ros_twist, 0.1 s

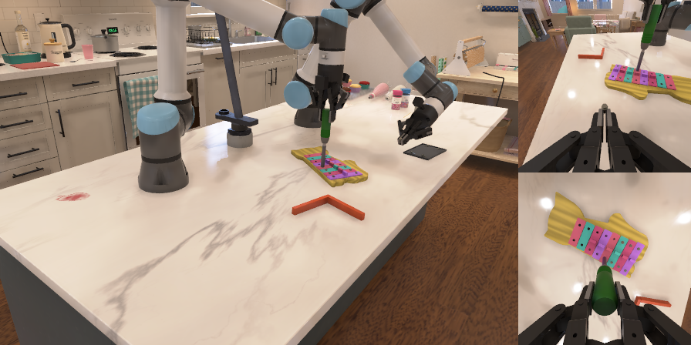R 392 -41 197, 0 0 -100, 100 -6 0, 29. L 565 185 96, -16 -89 -43, -98 18 0, 3. Camera 979 -1115 516, -57 72 -39, 78 62 1

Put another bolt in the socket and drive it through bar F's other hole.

right_twist: {linear: {x: 0.000, y: 0.000, z: 0.000}, angular: {x: 0.00, y: 0.00, z: 0.00}}
right_gripper: {position: 0.000}
left_twist: {linear: {x: 0.000, y: 0.000, z: 0.000}, angular: {x: 0.00, y: 0.00, z: 0.00}}
left_gripper: {position: 0.000}
